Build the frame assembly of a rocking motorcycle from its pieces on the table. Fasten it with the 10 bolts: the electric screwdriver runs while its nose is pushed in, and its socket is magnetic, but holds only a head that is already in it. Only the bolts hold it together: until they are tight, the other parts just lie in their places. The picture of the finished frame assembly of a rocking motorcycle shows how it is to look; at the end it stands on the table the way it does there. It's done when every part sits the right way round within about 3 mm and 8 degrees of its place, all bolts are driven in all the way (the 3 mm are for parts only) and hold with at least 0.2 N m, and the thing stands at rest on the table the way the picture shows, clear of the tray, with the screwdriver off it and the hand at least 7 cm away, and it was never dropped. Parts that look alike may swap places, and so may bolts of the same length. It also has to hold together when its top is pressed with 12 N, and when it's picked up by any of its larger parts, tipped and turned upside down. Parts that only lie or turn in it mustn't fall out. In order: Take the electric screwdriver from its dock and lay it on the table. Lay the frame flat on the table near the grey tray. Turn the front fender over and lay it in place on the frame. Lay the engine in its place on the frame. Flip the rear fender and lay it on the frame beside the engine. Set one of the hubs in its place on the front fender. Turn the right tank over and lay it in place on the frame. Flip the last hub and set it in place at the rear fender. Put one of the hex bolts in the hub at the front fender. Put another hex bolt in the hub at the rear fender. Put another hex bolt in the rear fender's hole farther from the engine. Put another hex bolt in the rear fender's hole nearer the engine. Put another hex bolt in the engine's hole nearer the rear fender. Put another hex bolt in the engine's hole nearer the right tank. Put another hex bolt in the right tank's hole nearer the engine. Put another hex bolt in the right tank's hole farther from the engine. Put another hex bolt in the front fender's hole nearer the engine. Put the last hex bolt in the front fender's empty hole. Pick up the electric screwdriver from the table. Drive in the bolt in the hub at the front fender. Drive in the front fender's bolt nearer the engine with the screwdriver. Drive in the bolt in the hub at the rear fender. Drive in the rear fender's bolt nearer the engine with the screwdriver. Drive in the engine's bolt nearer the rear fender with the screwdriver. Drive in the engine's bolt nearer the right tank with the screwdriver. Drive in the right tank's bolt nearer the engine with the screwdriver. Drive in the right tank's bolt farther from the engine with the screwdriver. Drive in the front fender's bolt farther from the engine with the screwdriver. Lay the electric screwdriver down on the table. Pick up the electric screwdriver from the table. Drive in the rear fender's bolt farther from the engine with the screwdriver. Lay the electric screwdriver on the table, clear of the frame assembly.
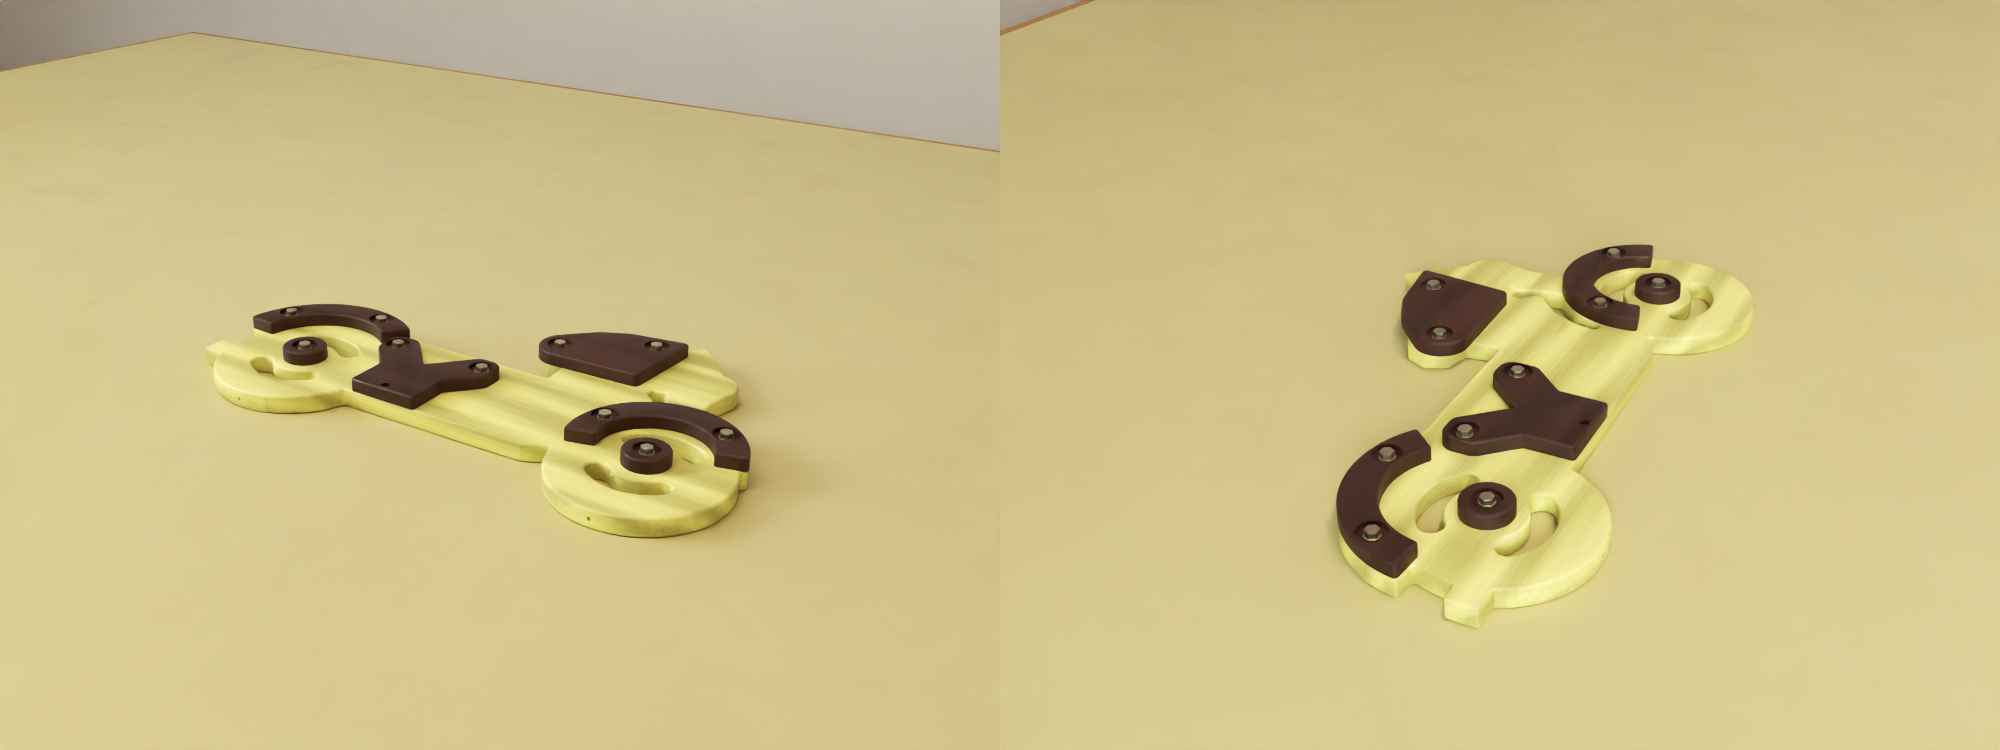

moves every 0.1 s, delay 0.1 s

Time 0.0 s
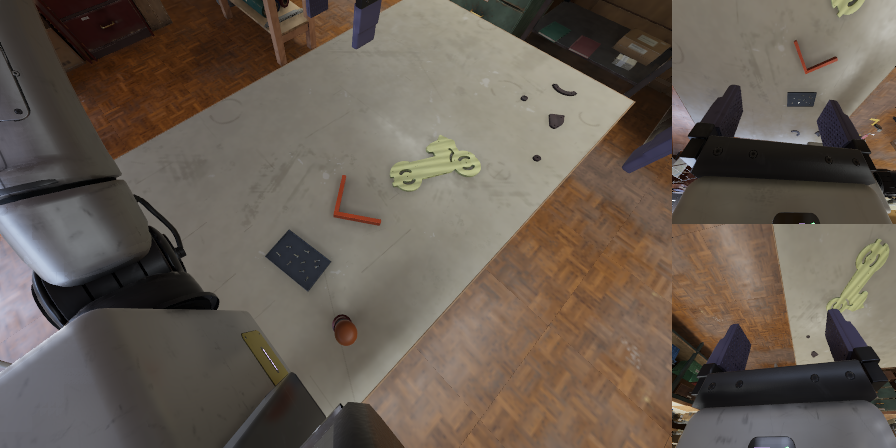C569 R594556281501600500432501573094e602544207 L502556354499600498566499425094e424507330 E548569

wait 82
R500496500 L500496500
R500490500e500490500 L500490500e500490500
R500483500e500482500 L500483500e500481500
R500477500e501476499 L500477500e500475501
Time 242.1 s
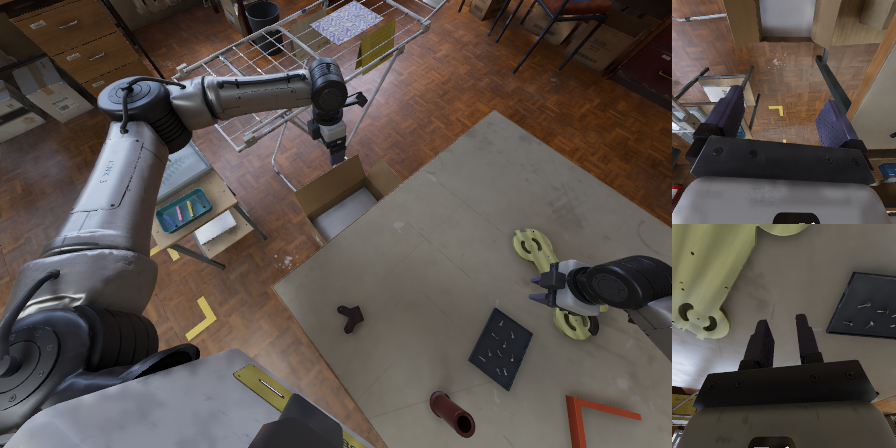C568 R618641261503600503464504407030e630577183 L496626357498600499543499410089e419576331 E530568

R450503495500490501506
R450502495500490500500
R449501494499489501503e499502515
R450500494499489501500
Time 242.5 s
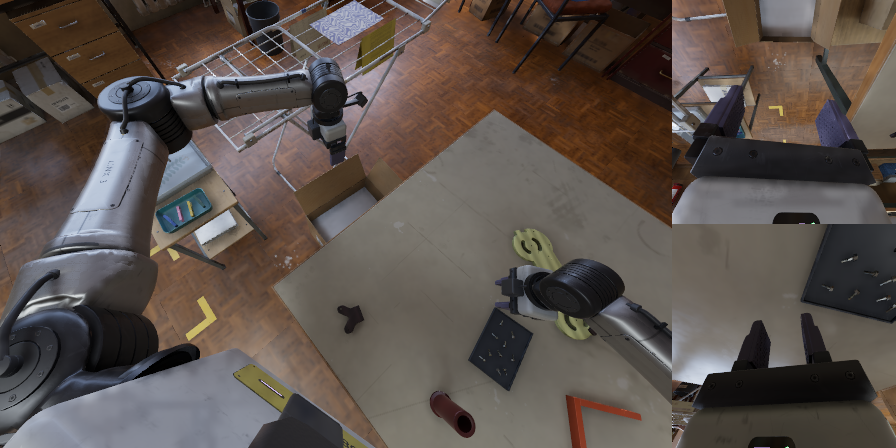C568 R597642259502600502478503402043e629579186 L496626357498600499543499410089e419576331 E530568

R451500494500490501500
R450500494500490501500
R449501494499490501504
R450501495499490500500
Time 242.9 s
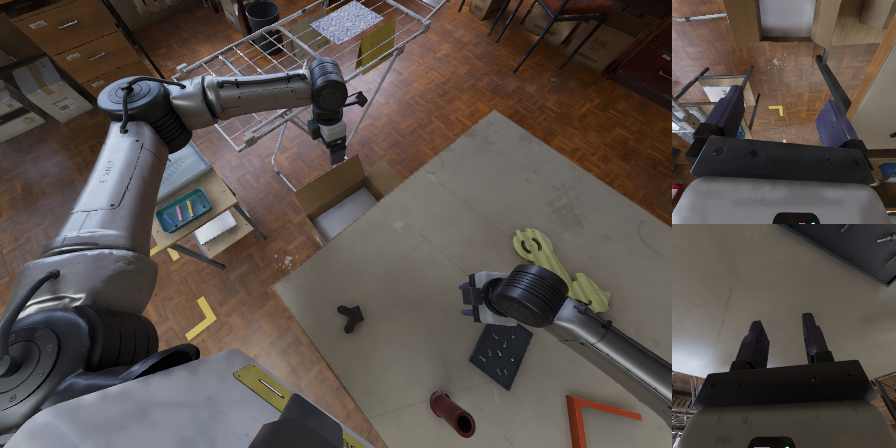C568 R575642256501600502494502400047e628581194 L497626357498600499543499410089e419576331 E530568

R451501495500490500500
R451501494500490501500
R450502494499489501500e483510541
R451502494499489501500
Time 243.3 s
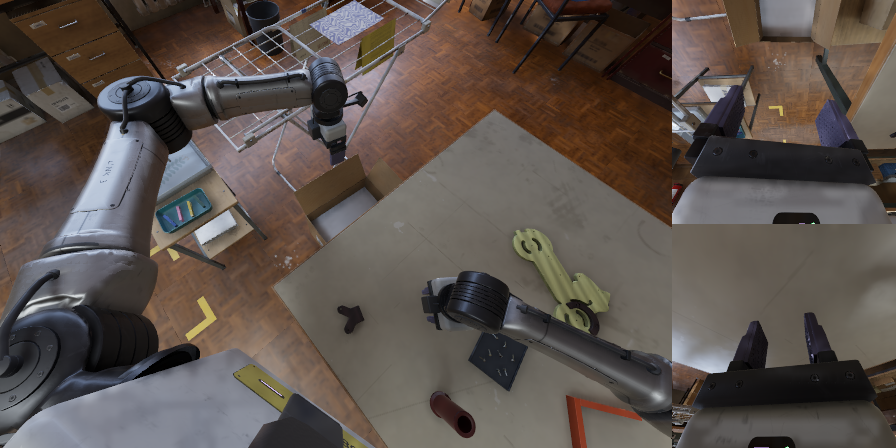C568 R552643253500600501511501401047e622587214 L497627357498600498543499410089e419576331 E530568

R450502495500490501500
R449501495500490501500
R449501494500490500500
R451502494500490500500
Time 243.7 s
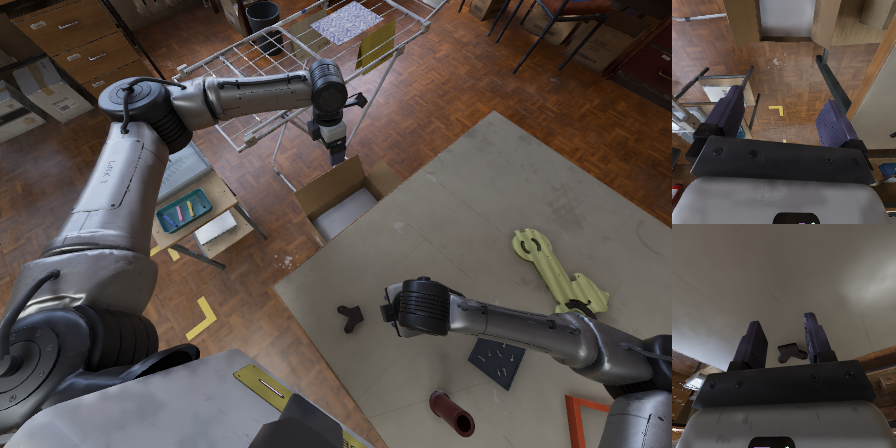C568 R533644251499600501524501403047e613592228 L496627357498600498543499410089e419576331 E530568

R458506495499491501500
R468512497499493501500
R481515498
R492515498
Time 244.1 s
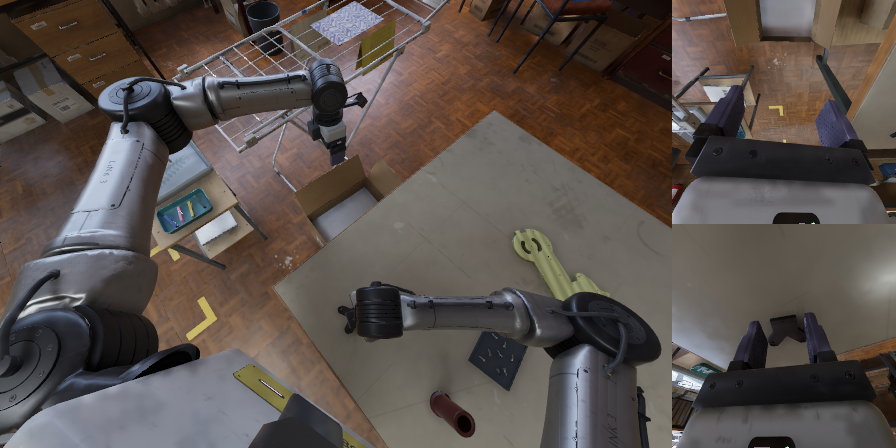C568 R517647249499600500535501406047e599598242 L496627357498600499543499410089e419576331 E530568

R499512499
hold
hold
R500500500
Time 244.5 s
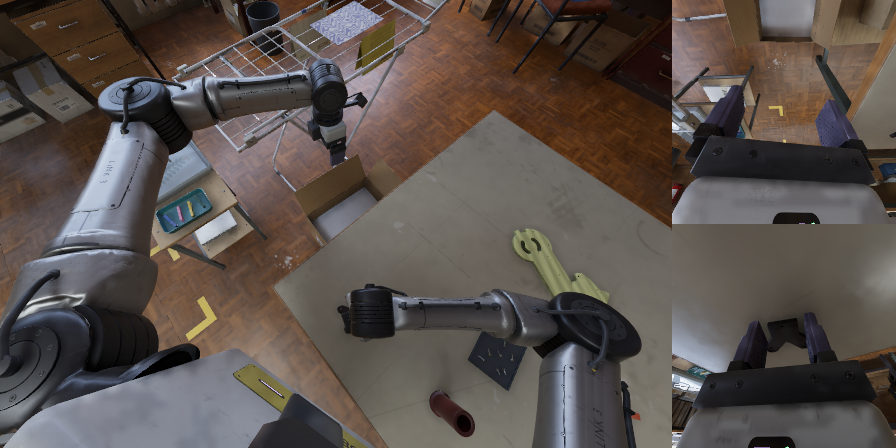C568 R516651249499600500535501406047e597602243 L497627357498600499543499410089e419576331 E530568

R500500500500499500500
hold
R500500500
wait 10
R500501501
R501504502
R502507502
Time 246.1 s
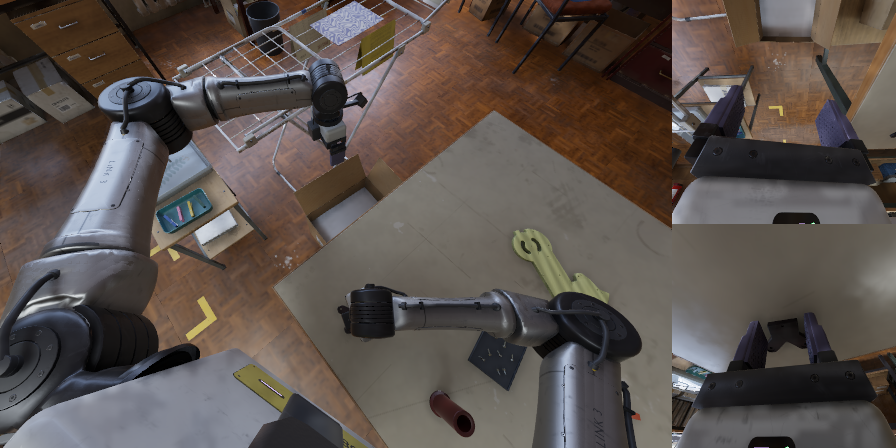C568 R516651249499600500536501407047e597602243 L496627357498600499543499410089e419576331 E530568

R501508501
R500507500
hold
R500501500501500500500
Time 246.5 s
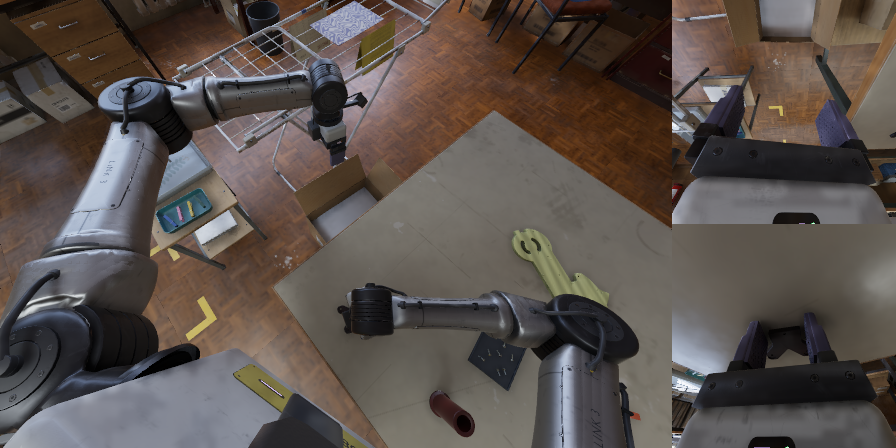C568 R517654249499600500536501407047e597603242 L496627357498600499543499410089e419576331 E530568

R500500500501500500478
hold
hold
hold
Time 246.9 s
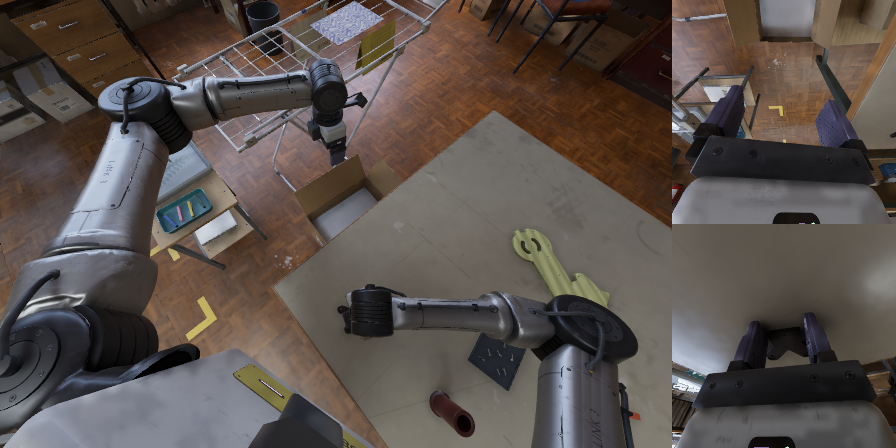C568 R517654249499600501536502407047e597603242 L496627357498600499543499410089e419576331 E530568

hold
hold
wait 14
R501497500
R501491501
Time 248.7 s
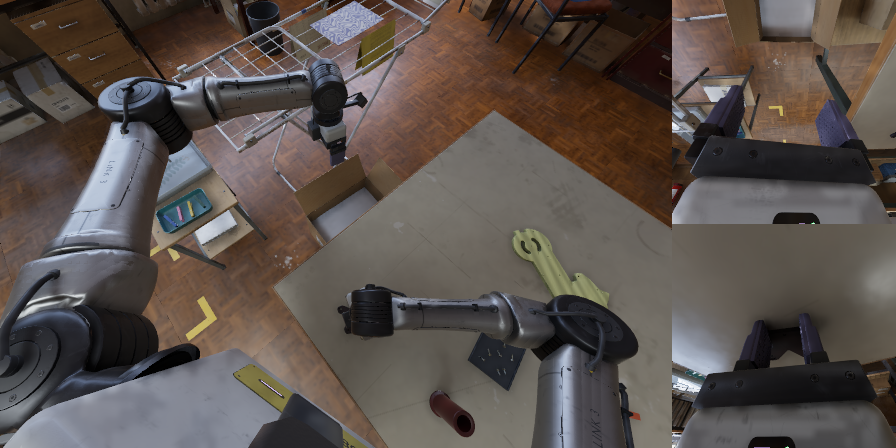C568 R517654249499600501536502407037e597603242 L496627357498600499543499410089e419576331 E530568

R505482502500503500500
R513473503500509500500
R525473505500518500500
R538484507499528500500
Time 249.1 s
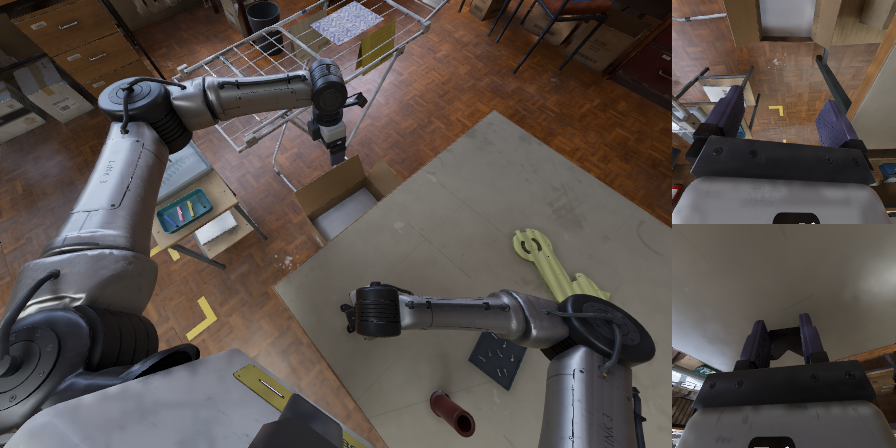C568 R520646250499600502527502404037e603597239 L496627357498600499543499410089e419576331 E530568

R546495508499535500500
R547499510500537500500
R545500511500536500500e526492463
R544501511500537499500
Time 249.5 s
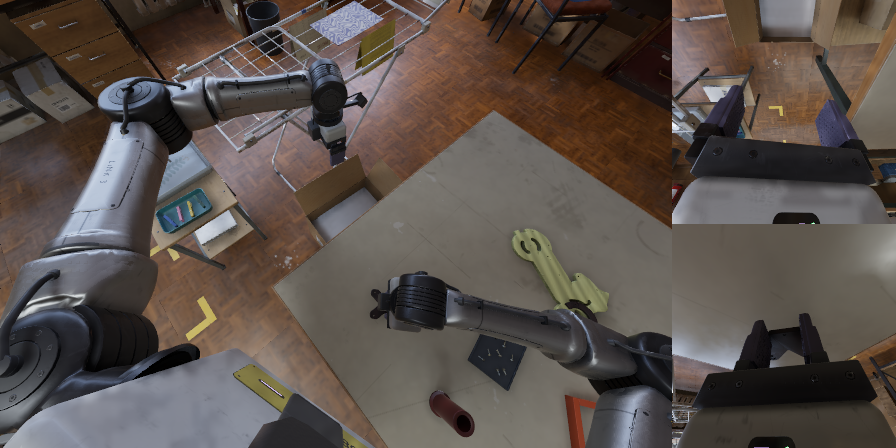C568 R536643254499600501483501401037e613595227 L497627357498600499543499410089e419576331 E530568

R545501510500537499500
R547500510500537500500
R547500510500536500500
R547499510500536499500
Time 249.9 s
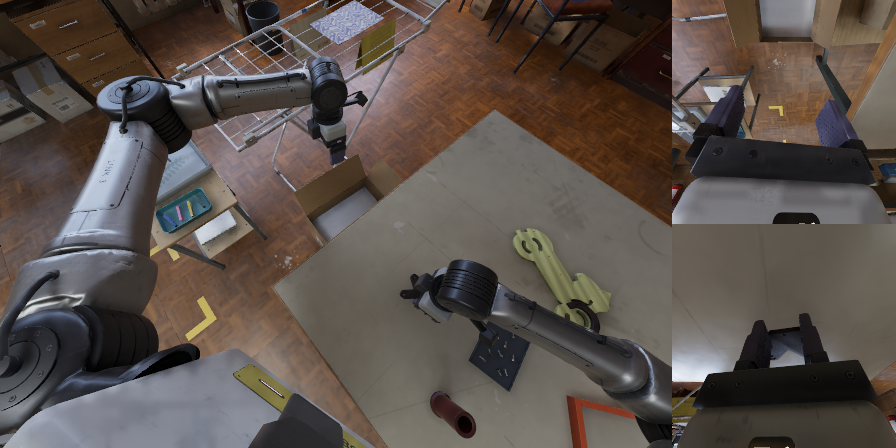C568 R557642259500600501429501429037e623591208 L496626357498600499543499410089e419576331 E530568

R547499511500537499500
R547499512500537500500
R547501511500536500500e506493481
R547501510500536499500
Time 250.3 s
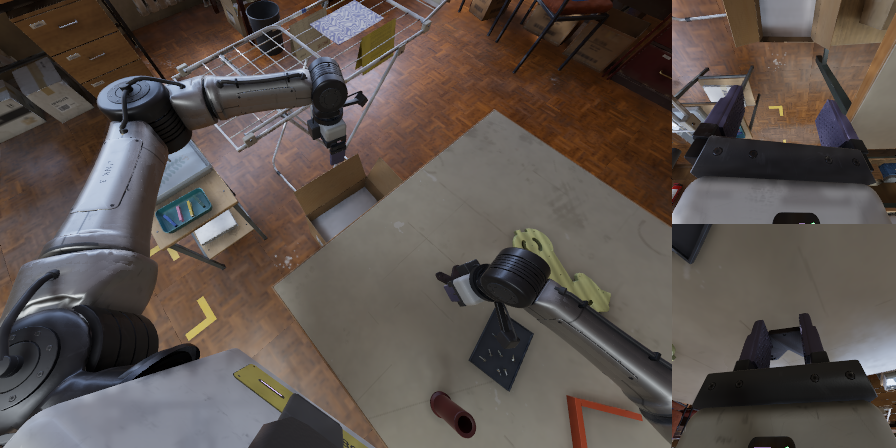C568 R575642264501600500405501470037e625589200 L496626357498600499543499410089e419576331 E530568

R547501510500537499500
R547501511501537499500
R547500511501536499500
R547500511500536500500
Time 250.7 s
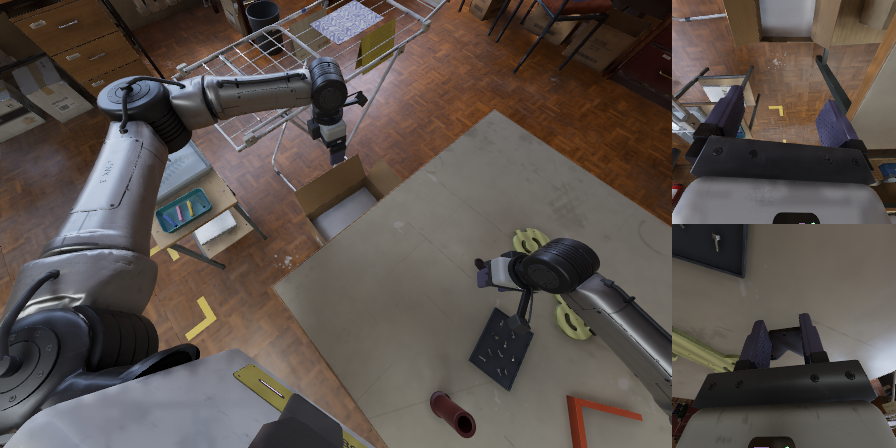C568 R598642270501600500405501531037e627588193 L496626357498600499543499410089e419576331 E530568

R547501512500536500500
R548501512500537499500e500497503
R548501511500536499500
R547501511500535499500
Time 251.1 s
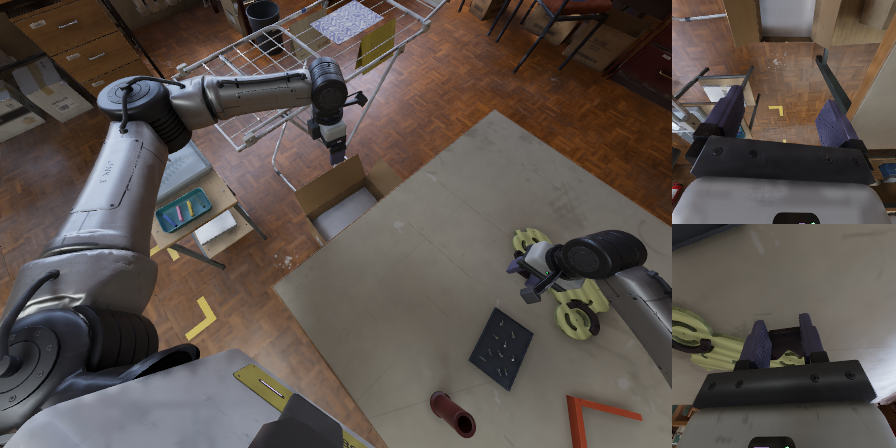C568 R619643276501600499435502576037e627587194 L496626357498600499543499410089e419576331 E530568

R541504509500531499500
R530510507501524499500
R519515504501515499500
R507516502
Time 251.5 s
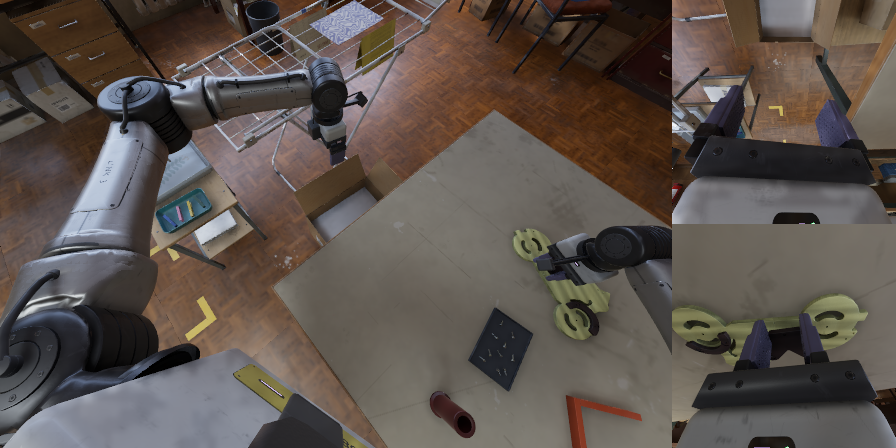C568 R635646279501600499471502596037e626589197 L497626357498600499543499410089e419576331 E530568

R500512501500501500500
R499506500
hold
hold
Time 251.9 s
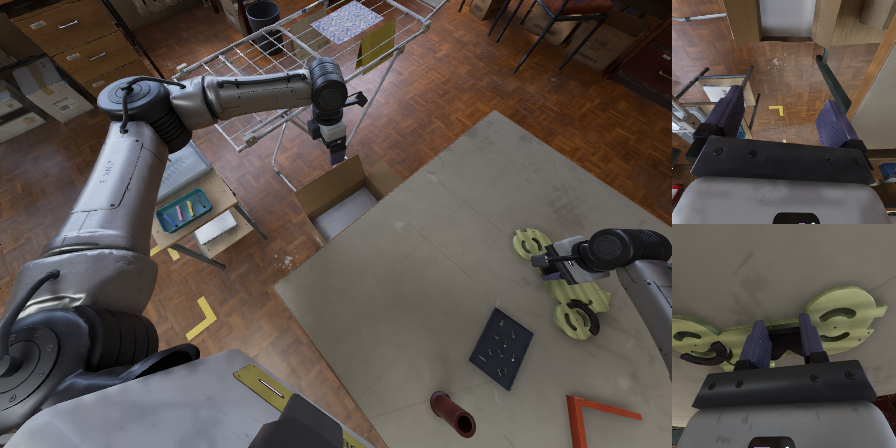C568 R636650280501600499474502596037e626590198 L496626357498600499543499410089e419576331 E530568

hold
hold
R500500500
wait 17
R500501499
R500502498
R500503498
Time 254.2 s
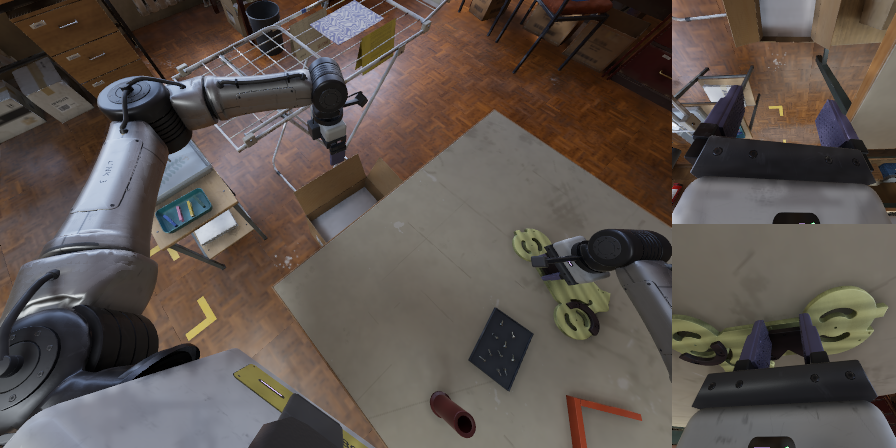C568 R636650280501600499474502596037e626591198 L496626357498600499543499410089e419576331 E530568

R500504499
R500504500
R500504500
hold
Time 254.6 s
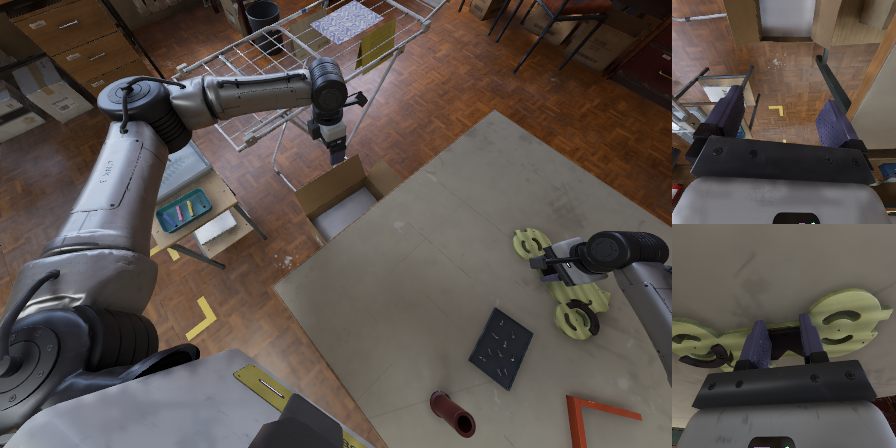C568 R636651279501600499474501596037e625591198 L497626357498600499543499410089e419576331 E530568

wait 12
R501503500500499500500
hold
hold
hold
R501503500500499500500
hold
hold
R501503500500500500500
R501503499
R501503499500501500500
R502503500500500500500
hold
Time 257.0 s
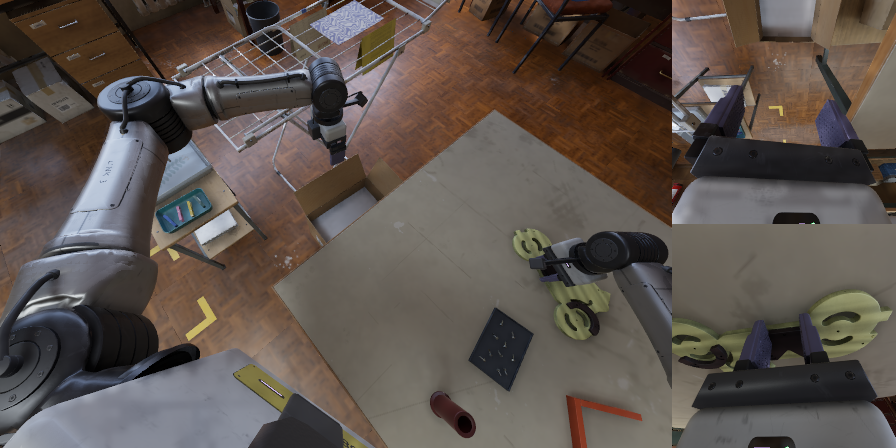C568 R636651279501600499474501596037e625591197 L496626357498600499543499410089e419576331 E530568

hold
R501504500
hold
hold
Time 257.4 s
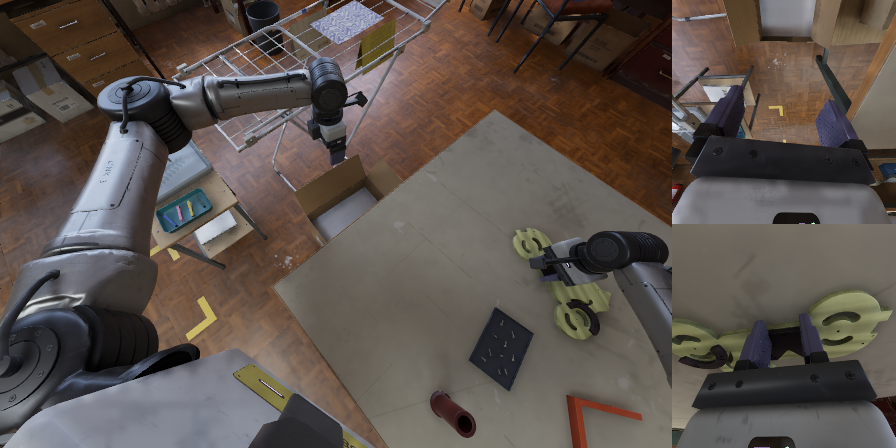C568 R636651279501600499473501596037e625591198 L496626357498600499543499410089e419576331 E530568

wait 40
R501503500500499500514
R501503500500499500508
hold
hold
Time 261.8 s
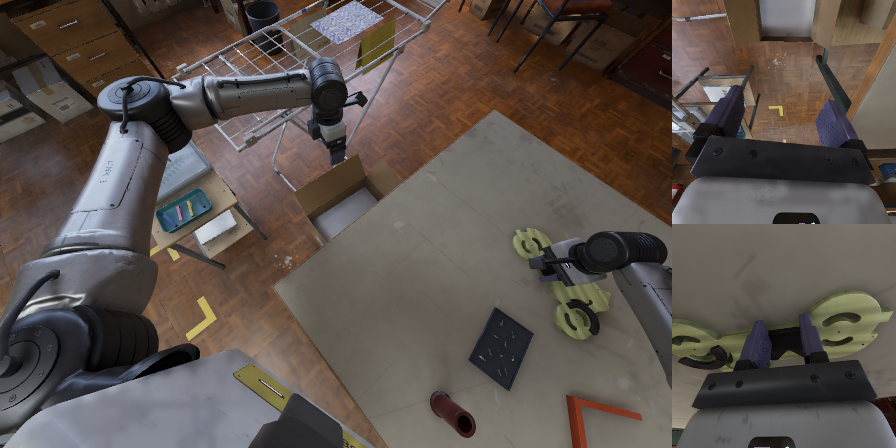C568 R636652279501600499473501596040e625591197 L496626357498600499543499410089e419576331 E530568

R500500501
R500496501
R499488501e502491501
R500478500
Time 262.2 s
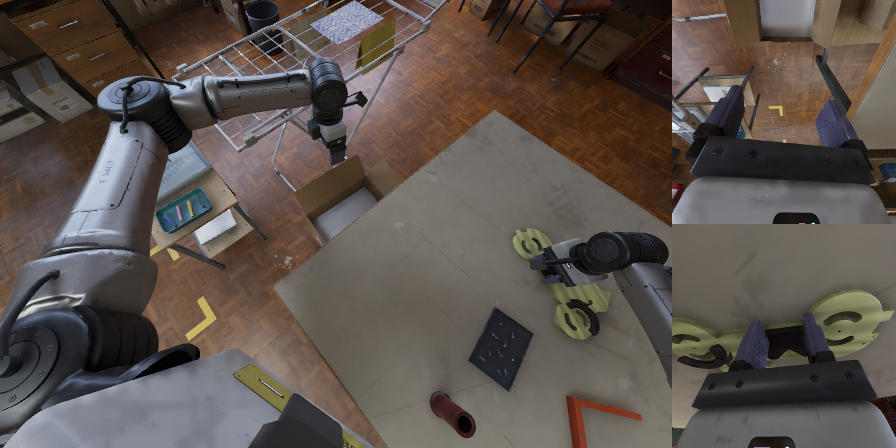C568 R636651279501600499473501596045e626591197 L496626357498600499543499410089e419576331 E530568

R500475499
R499481500
R499489500
R500495500
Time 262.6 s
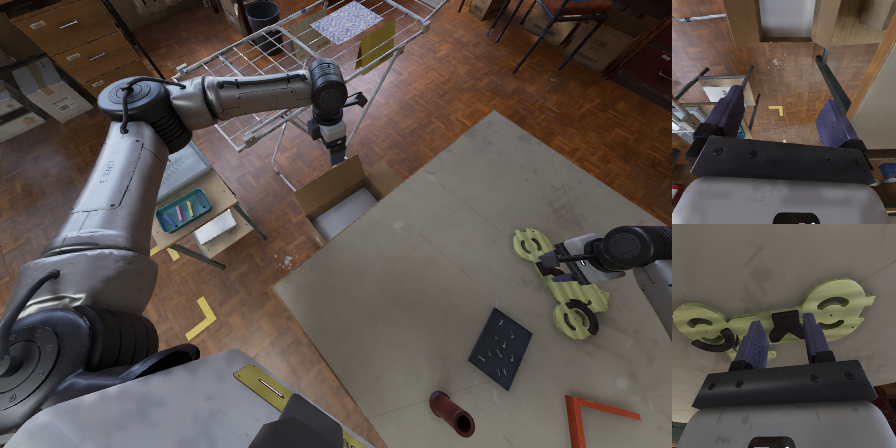C568 R636643279501600499473501596045e627587197 L497627357498600499543499410089e419576331 E530568

hold
R500500500
hold
hold
B501500499
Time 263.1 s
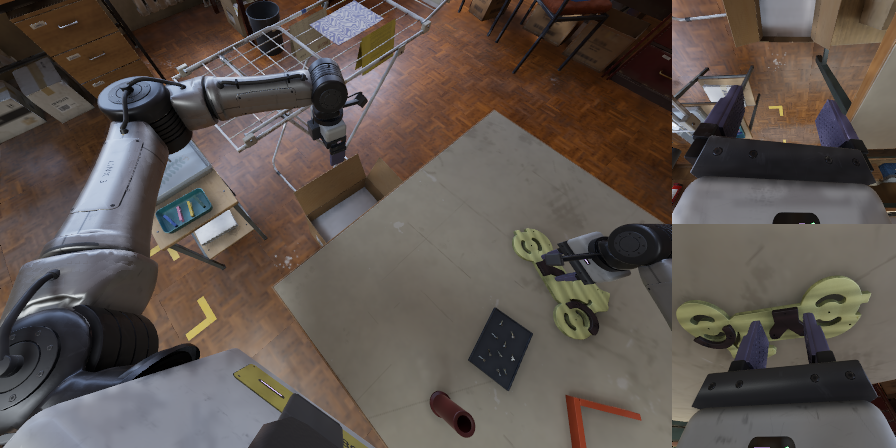C568 R636641279501600499473501596045e627586196 L496627357498600499543499410089e419576331 E530568

B506498493
B516494483
B527490472
B538487461
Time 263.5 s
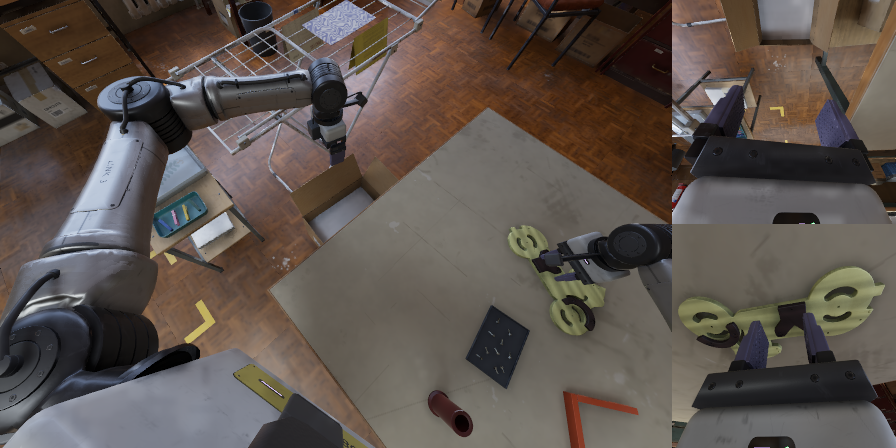C568 R636642279501600499473501596045e627586197 L496627357498600498543499410089e419576331 E530568

B547486452
B555485445
B561486440
B565488436
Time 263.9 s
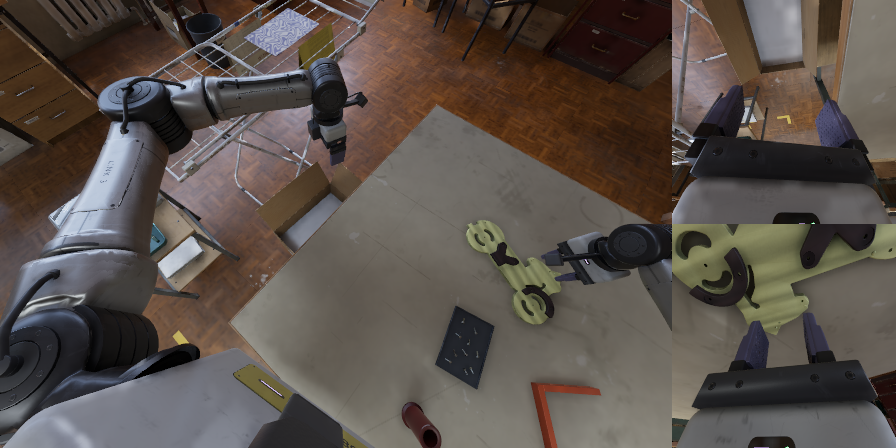C568 R636641279501600499473501596045e625586197 L496627357498600498543499410089e414576327 E530568

B566490435
B565494436
B562498439
B556500444
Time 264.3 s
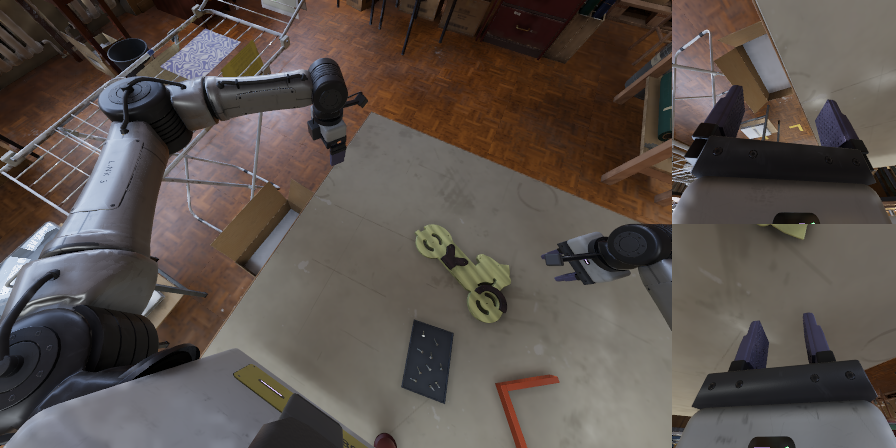C568 R636641279501600499473501596045e625586197 L497627357498600498543499410089e414576327 E530568

B549502452
B540503460
B530503470
B519503481
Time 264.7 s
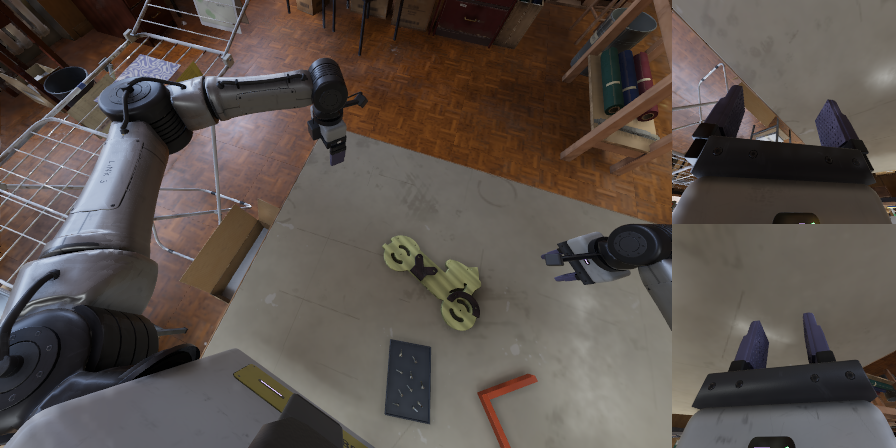C568 R636641279501600499473501596045e626587196 L497626357498600499543499410089e419576331 E530568

B507502492
hold
hold
hold
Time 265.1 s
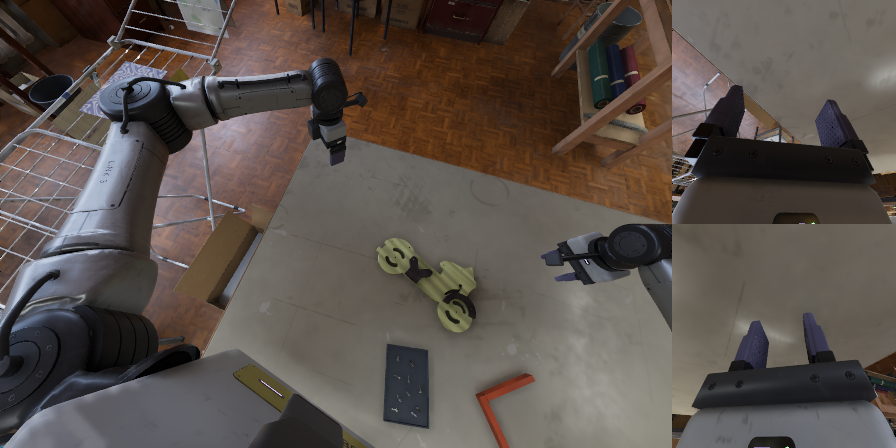C568 R636641279501600499473501596045e627586197 L496627357498600498543499410089e419576331 E530568

hold
hold
hold
hold
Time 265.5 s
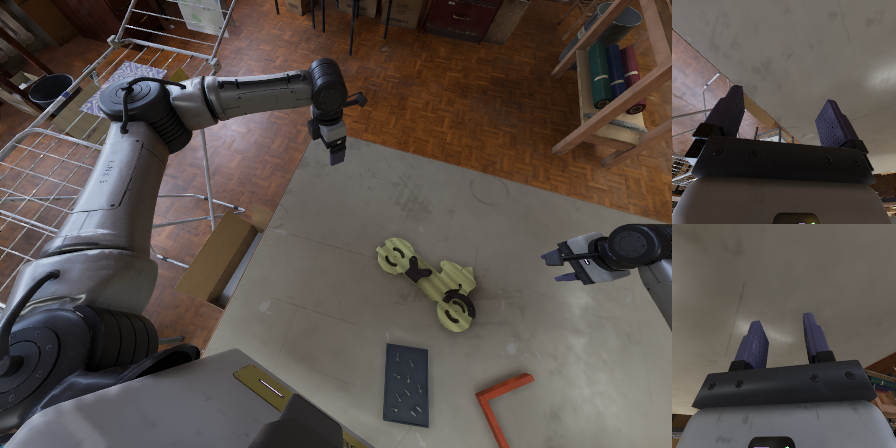C568 R636641279501600499473501596045e627587196 L496627357498600499543499410089e419576331 E530568

hold
hold
hold
E499500
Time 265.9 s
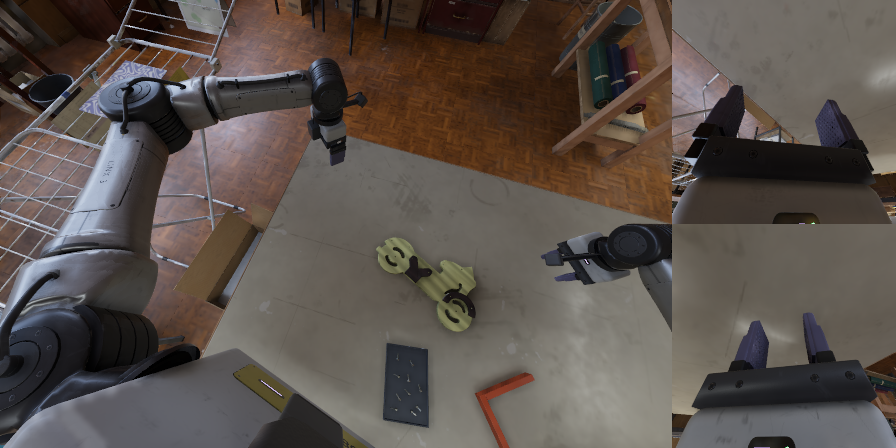C568 R636641279501600499473501596045e627586196 L496627357498600499543499410089e419576331 E530568

E488499
E465497
E434495
E401492
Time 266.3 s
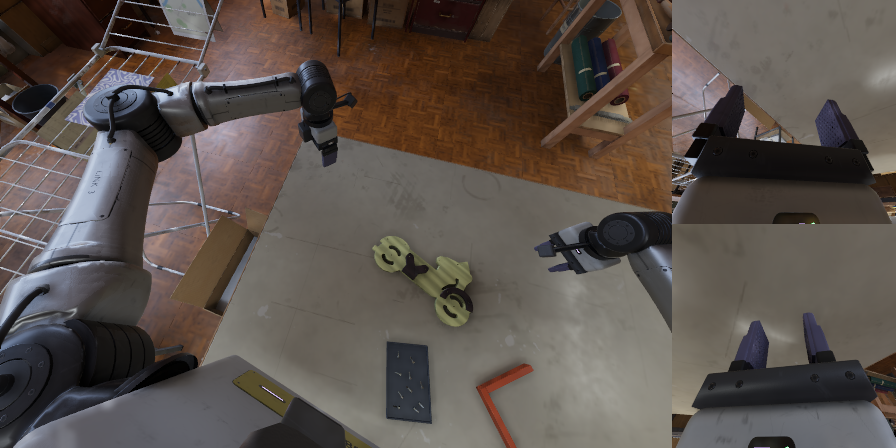C568 R632641289501600499465501594045e629587206 L487627356498600498550499413089e412576324 E526568

E374490
E354488
E346488
E348488
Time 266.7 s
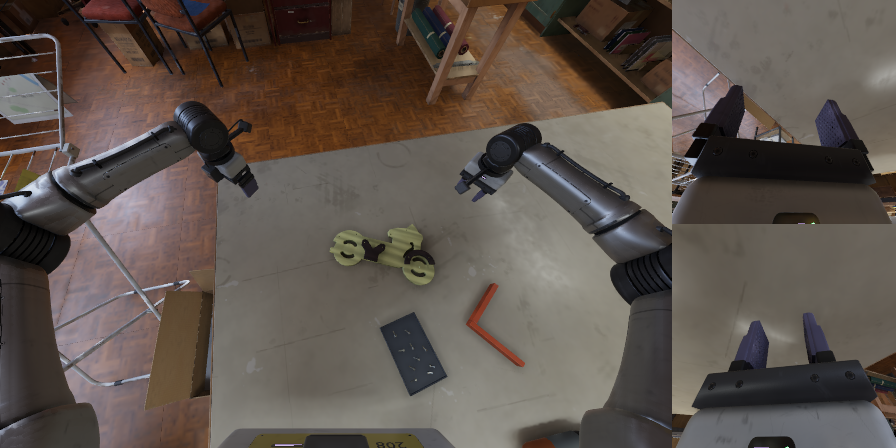C565 R587642348501600500422501563045e626587275 L428627332499600498587499450089e379577266 E495565

E361489
E384491
E416493
E451496
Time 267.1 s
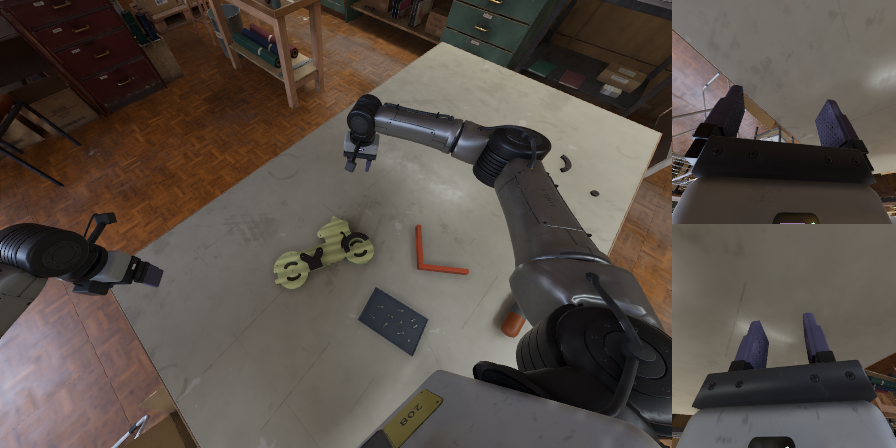C563 R511643376501600500401501510045e584588336 L386628275501600498600499506089e382577193 E462563

hold
hold
hold
hold
